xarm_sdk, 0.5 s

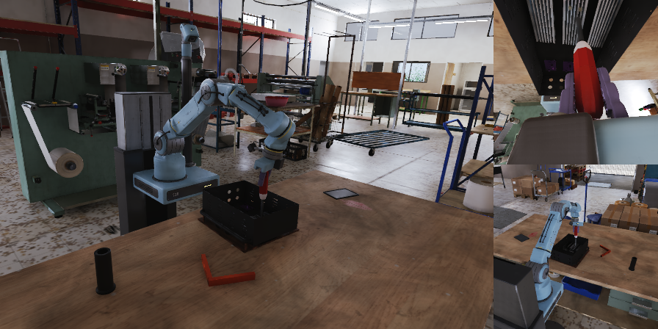R 658 12 206, -20 -6 -98, 25 -97 0, 27. Base. Camera 1338 -778 559, -67 69 -28, 70 71 4
arm.set_servo_cartesian([657.6, 11.6, 206.3, 179.8, 12.0, 14.6])
arm.set_gripper_position(316)
base.move(0.0, 0.0, 0.0)

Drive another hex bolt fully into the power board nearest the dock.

arm.set_servo_cartesian([657.6, 11.6, 204.9, 180.1, 12.1, 14.6])
arm.set_gripper_position(3)
base.move(0.0, -0.1, 0.0)
